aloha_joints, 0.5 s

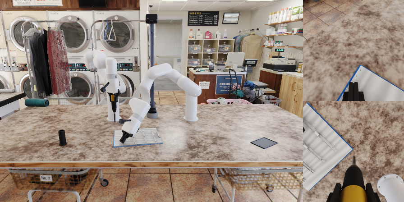R joints 40 -53 -21 152 -17 79 65, 295 -279 247, 0 2 -100, -57 -82 -1, 35. L joints -95 -54 142 94 119 15 -90, 524 -187 41, 48 -52 -70, -74 -68 0, 0. Camera 1715 -6 627, -96 0 -27, 0 100 0
[-1.665, -0.948, 2.475, 1.643, 2.072, 0.254, -1.563, 0.00, 0.702, -0.933, -0.370, 2.658, -0.288, 1.383, 1.137, 0.40]

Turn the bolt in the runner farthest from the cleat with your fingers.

[-1.740, -0.918, 2.449, 1.689, 1.998, 0.544, -1.781, 0.00, 0.702, -0.933, -0.369, 2.655, -0.287, 1.386, 1.136, 0.00]
